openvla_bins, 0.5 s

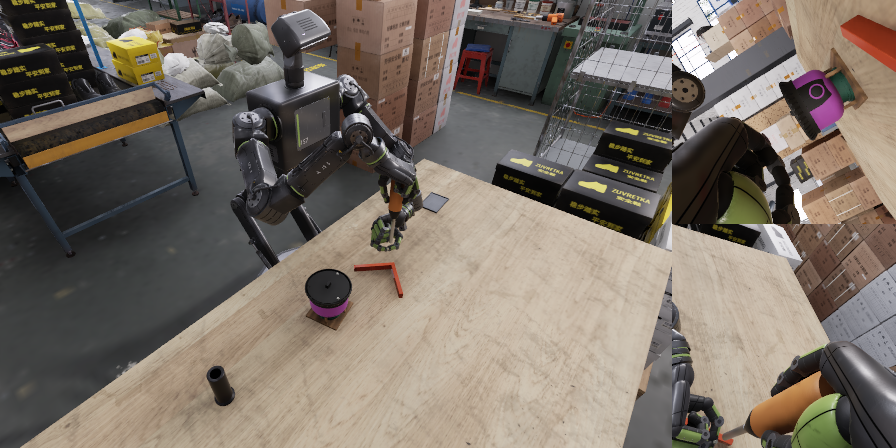R 156 -67 952, 3 77 64, 100 -3 0, 28, tips 15 24 124, 24 67 125, 6 67 125, -10 43 56, -21 41 51. L 149 78 1067, 4 74 -67, 100 -1 5, 0, tips 18 -39 106, 20 -52 108, 6 -45 64, -10 -42 58, -22 -42 52. Base. Camera 884, -1 -77 -64

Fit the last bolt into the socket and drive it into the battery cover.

124 133 134 128 128 128 35 128 128 128 128 128 128 128 128 128 128 128 128 128 128 128 128 128 128 128 128 128 0 128 128 128 128 128 128 128 128 128 128 128 128 128 128 128 128 128 128
